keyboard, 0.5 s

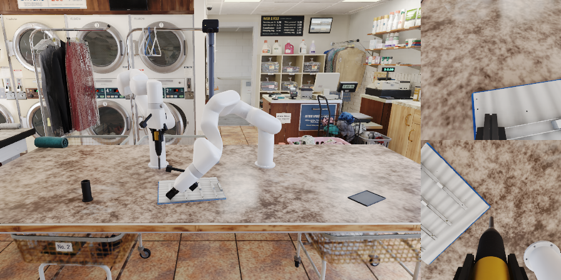R -272 379 1420, 1 100 0, -82 1 57, 35. L -179 587 1185, -71 70 0, 0 0 100, 0. Camera 627, 0 27 96, 100 0 0

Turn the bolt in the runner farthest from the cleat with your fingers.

R> x35 L> r4 s1 e5
